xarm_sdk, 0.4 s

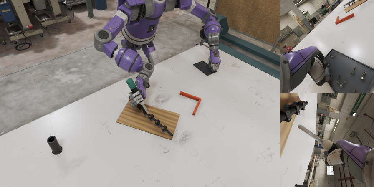R 582 -510 922, 5 -94 -32, 96 -4 27, 0, tips 35 64 103, 20 37 69, 6 36 68, -9 33 62. L 472 227 758, 3 -1 -100, -91 41 -3, 3, tips 18 -33 106, 18 -60 108, 6 -43 74, -10 -40 66. Base. Camera 1149 -800 1596, -61 39 -69, 53 85 1
right.set_servo_cartesian([582.0, -509.7, 921.5, 139.6, 64.9, 49.8])
right.set_gripper_position(0)
right.move_thumb(35.3, 63.6, 102.8)
right.move_index(20.0, 37.3, 68.6)
right.move_middle(5.7, 36.2, 67.9)
right.move_ring(-9.3, 33.4, 61.9)
left.set_servo_cartesian([471.6, 226.9, 758.3, -178.1, 0.0, -114.5])
left.set_gripper_position(29)
left.move_thumb(17.8, -33.5, 105.9)
left.move_index(18.3, -60.3, 107.5)
left.move_middle(6.4, -43.3, 73.9)
left.move_ring(-10.0, -40.3, 66.0)
base.move(0.0, 0.0, 0.0)

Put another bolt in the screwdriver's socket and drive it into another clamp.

right.set_servo_cartesian([581.8, -509.7, 922.0, 140.1, 64.6, 50.2])
right.move_thumb(34.2, 64.5, 102.0)
right.move_index(21.8, 46.1, 57.5)
right.move_middle(4.7, 43.2, 58.9)
right.move_ring(-9.8, 43.4, 53.9)
left.set_servo_cartesian([471.1, 227.0, 756.9, -178.2, 0.0, -114.4])
left.set_gripper_position(4)
left.move_thumb(17.8, -39.5, 103.9)
left.move_index(19.2, -54.9, 105.4)
left.move_middle(6.5, -43.3, 69.5)
left.move_ring(-10.0, -40.4, 61.8)
base.move(0.1, 0.2, 0.0)
